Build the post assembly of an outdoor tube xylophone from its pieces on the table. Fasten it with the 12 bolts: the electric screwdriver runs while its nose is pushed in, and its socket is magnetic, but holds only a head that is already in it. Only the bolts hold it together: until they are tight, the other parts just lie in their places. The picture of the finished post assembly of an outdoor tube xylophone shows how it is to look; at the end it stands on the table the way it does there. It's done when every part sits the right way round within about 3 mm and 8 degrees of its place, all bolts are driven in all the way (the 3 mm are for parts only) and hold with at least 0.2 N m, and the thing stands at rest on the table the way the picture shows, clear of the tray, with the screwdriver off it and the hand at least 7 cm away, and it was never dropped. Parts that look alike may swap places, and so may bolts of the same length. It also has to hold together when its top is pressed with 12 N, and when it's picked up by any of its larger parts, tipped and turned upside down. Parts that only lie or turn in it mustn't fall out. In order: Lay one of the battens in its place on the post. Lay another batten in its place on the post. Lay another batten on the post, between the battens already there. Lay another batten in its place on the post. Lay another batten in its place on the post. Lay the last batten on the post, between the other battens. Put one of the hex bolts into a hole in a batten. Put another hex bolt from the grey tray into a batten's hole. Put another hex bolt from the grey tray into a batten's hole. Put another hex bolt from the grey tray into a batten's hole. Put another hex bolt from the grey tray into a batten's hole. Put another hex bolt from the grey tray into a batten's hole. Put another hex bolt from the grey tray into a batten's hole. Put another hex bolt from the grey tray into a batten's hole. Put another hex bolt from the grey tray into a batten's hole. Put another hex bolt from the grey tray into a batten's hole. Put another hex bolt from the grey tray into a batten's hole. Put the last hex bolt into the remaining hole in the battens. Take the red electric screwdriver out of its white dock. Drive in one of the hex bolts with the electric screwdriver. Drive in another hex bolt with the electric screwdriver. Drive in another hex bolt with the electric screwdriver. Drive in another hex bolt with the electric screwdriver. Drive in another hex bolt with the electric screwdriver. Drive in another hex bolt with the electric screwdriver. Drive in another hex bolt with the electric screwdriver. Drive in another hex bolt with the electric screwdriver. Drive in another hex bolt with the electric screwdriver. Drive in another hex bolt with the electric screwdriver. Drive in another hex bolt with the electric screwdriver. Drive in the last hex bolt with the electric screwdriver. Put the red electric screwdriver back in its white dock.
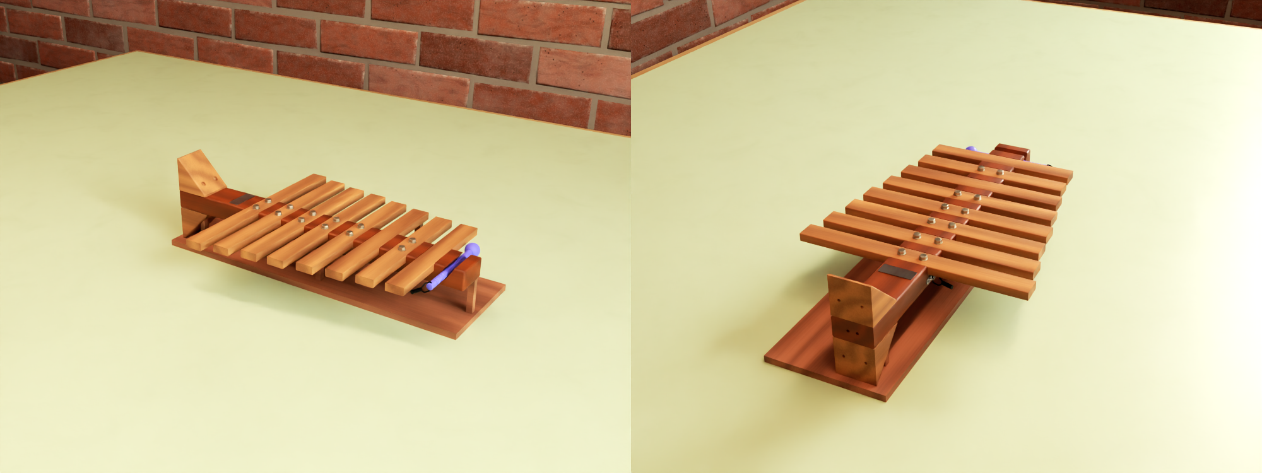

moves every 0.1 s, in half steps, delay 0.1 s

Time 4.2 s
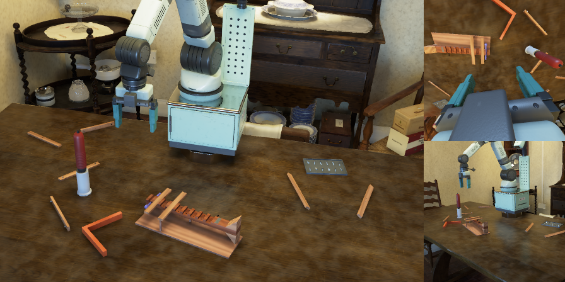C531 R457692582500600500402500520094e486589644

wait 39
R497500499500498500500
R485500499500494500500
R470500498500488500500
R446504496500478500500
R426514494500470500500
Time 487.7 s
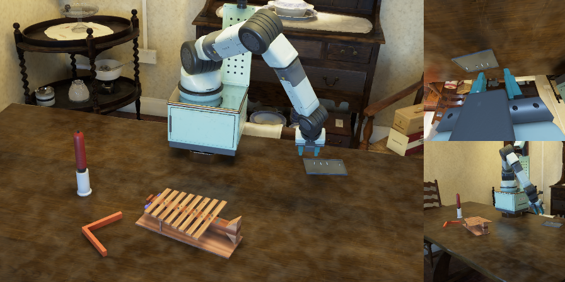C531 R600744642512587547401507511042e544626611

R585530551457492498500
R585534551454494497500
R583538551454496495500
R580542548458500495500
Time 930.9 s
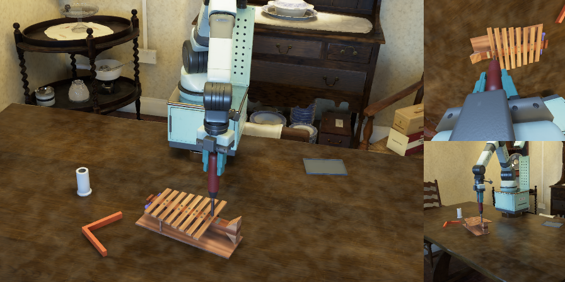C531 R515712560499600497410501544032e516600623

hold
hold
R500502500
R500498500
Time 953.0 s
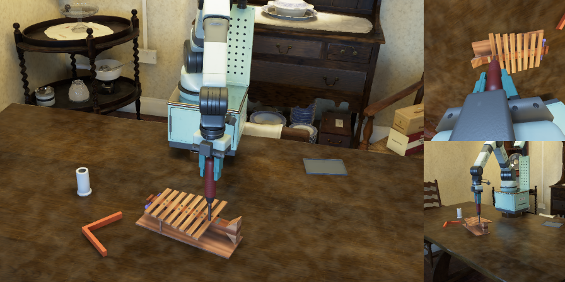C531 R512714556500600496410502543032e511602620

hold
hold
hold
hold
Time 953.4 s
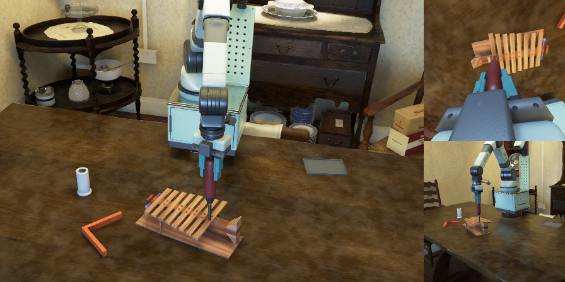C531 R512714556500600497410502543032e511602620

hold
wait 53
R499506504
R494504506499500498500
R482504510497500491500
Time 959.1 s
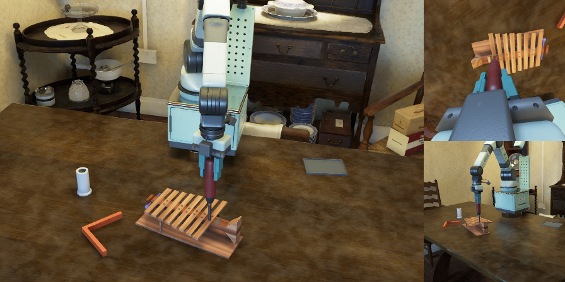C531 R512714556500600496410502543032e511602620

R468506517492500482500
R457510523489500474500
R453512525488500470500
R452518525488500470500
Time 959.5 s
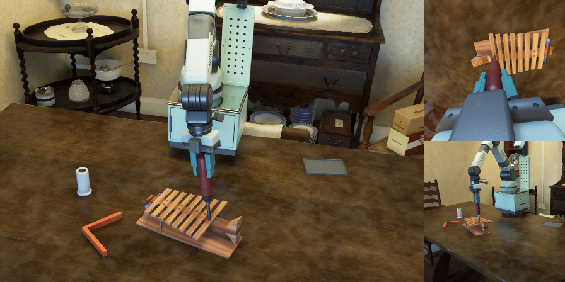C531 R507714558514598489411518542032e500599623

R456520526486500473500
R460520525490500476500
R472512518495500487500
R487504511499500496500
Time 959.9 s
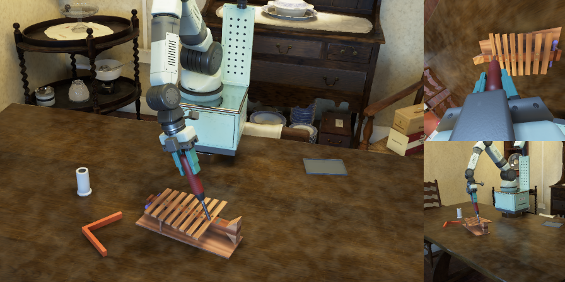C531 R497717563537590478418543539032e477600627

R498492505
R501478502
R492460503503500503500
R476448510501500504500
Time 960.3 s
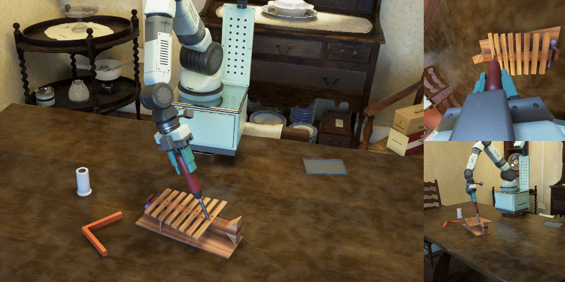C531 R496715564538590478419544539032e476600629

R454446520502498506500
R429452533505498509500
R410458540506498513500
R404466542507498514500
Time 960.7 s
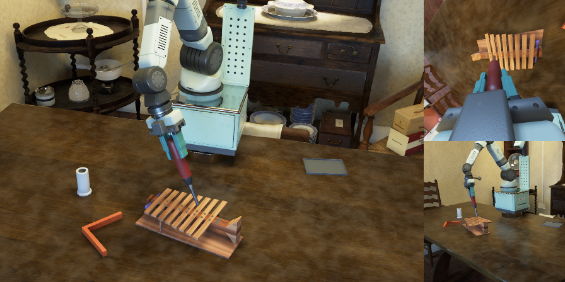C531 R487705568534592481417539539032e479594637

R401474543505498515500
R401480545505498515500
R398484548506498513500
R396486549506498513500
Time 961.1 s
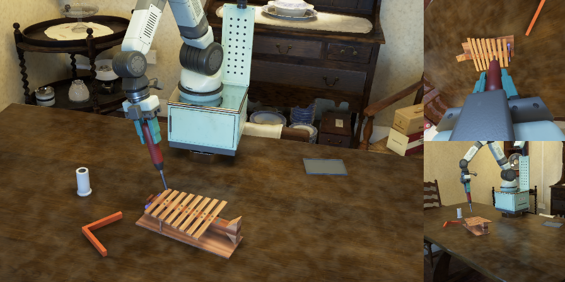C531 R466699577524596485413528539032e479591643

R394490549505498513500
R396492549505498513500
R398494548506498513500
R398498548506496513500
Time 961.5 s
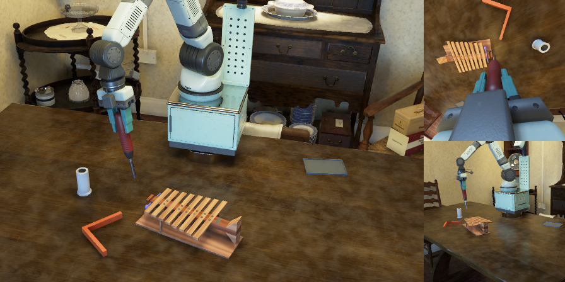C531 R444697588515598490410518539032e475591646

R397502546505496513500
R396504549505498515500
R403512544505498515500
R414520538505498513500
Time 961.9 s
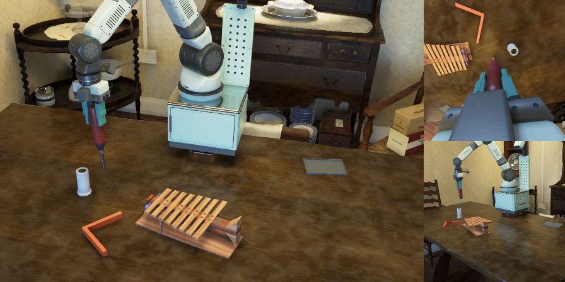C531 R422698598506600494408507537032e469593647

R436534529
R463544515501500504500
R489552504501500502500
R498554501
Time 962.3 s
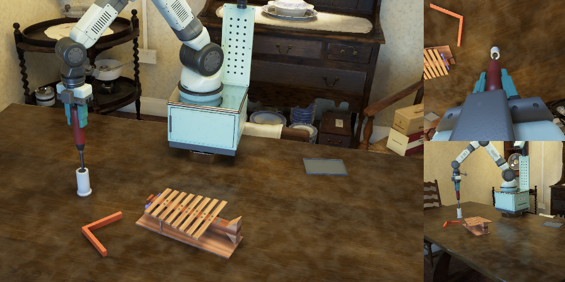C531 R409705604500600497407501537032e462597645

R500548500
R502536499
R502522499
hold
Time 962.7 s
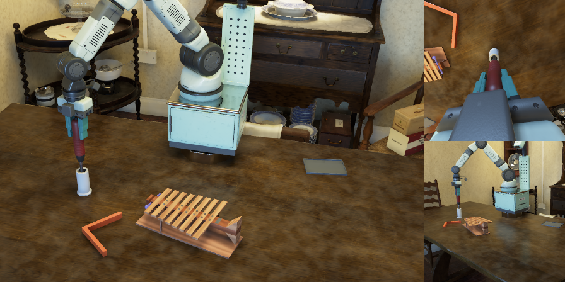C531 R408715604499600497407500537032e458601641

hold
hold
R500498500
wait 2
R500500500
R500502500
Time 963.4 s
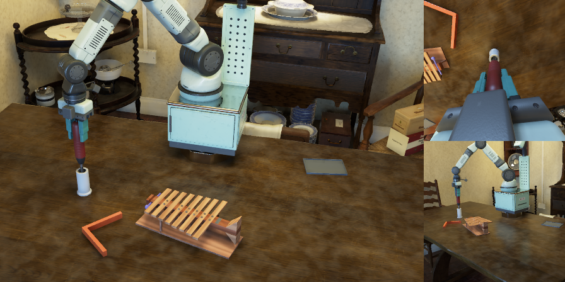C531 R408716604499600497407500537032e457602641

R500506500
R500508500
R500508500
R500508500
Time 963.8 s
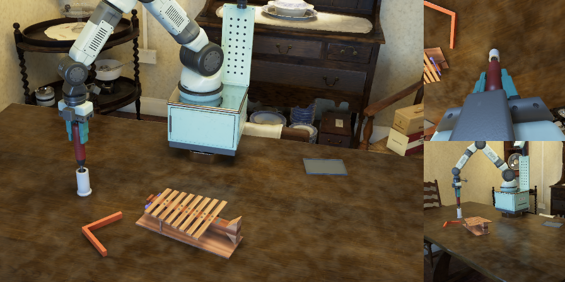C531 R408718604499600497407500537032e456602640

R500508500
R500508500
R500506500
R500508500
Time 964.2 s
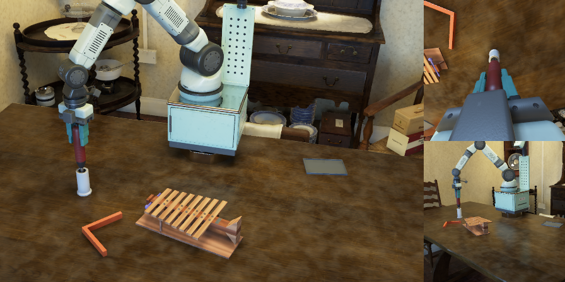C531 R408720604499600497407500537032e455603640

R500508500
R500508500
R500508500
R500510500
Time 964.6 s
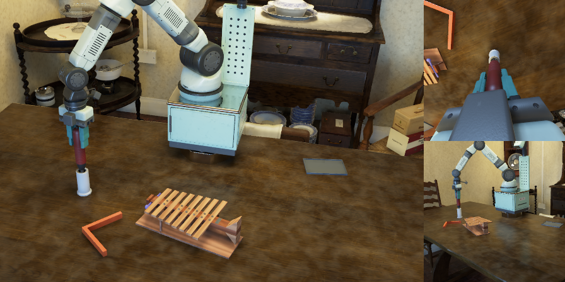C531 R408722604499600497407500537032e455604639

R500510500
R500508500
R499506498
R499506498
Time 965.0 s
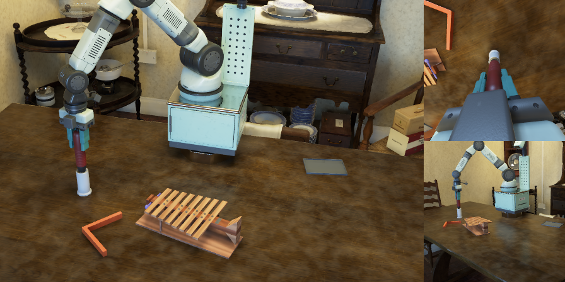C531 R408725604499600497407500537032e454605638

R500504500
R500502500
R498502501
hold
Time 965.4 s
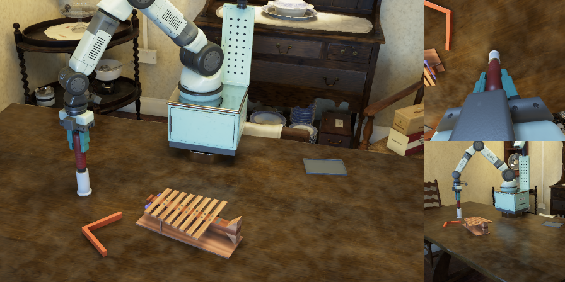C531 R408726604499600497407500537032e453606638

hold
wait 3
R500498500
R500500500501500502518
hold
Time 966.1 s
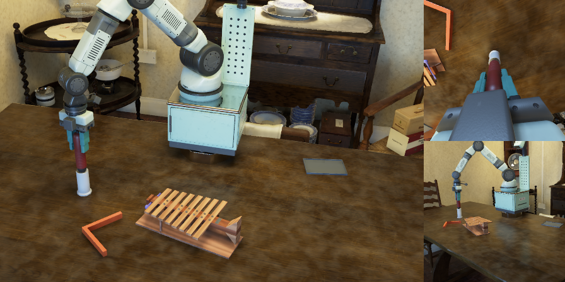C531 R408726604500600497407501537032e453606638

hold
hold
R500498500500500500506
R500490500
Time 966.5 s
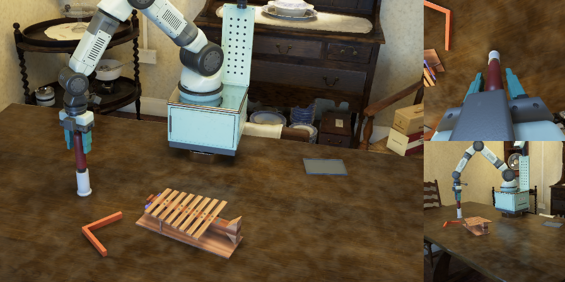C531 R408726604499600497407500537056e453606638

R500480500500500500506
R502462499
R502448499500500500506
R500436500
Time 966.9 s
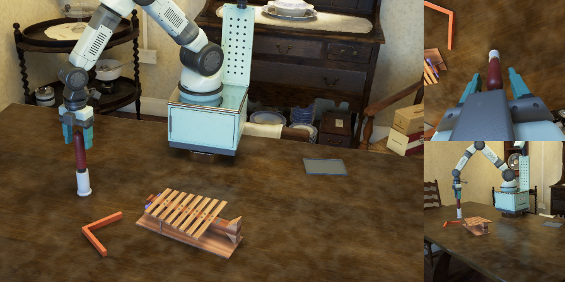C531 R408720604499600497407500537068e455604639

R500430500
R499432498
R499438498
R500452500
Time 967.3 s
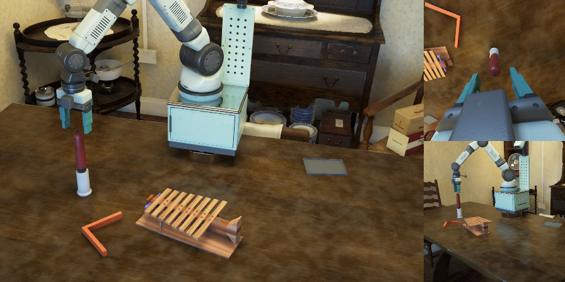C531 R408706604499600497407500537068e461598644

R500466500500500500505
R500482500
hold
R500500500500500500497
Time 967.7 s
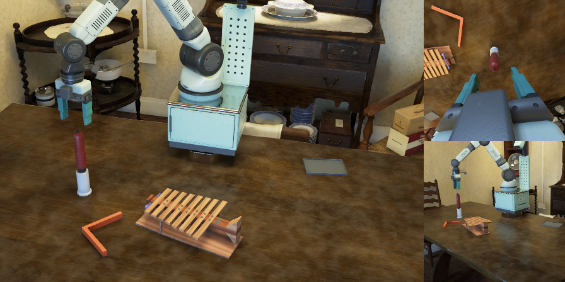C531 R408700604499600497407500537073e464596646

hold
hold
hold
hold
hold
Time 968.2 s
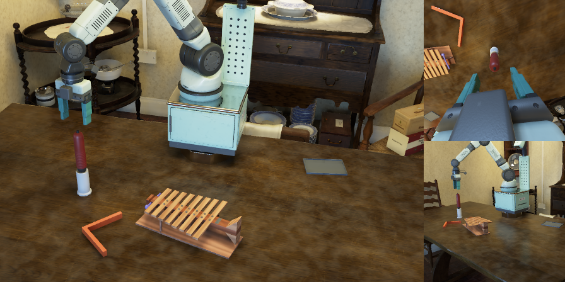C531 R408700604499600497407500537070e464596646

hold
hold
hold
hold
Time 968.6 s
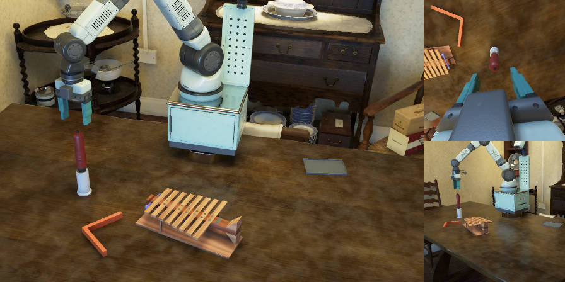C531 R408700604499600497407500537070e464596646

hold
hold
hold
hold
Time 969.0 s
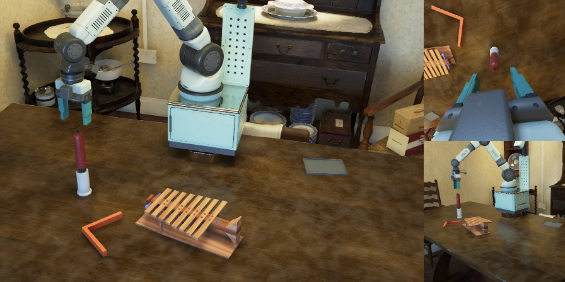C531 R408700604499600497407500537070e464596646

done
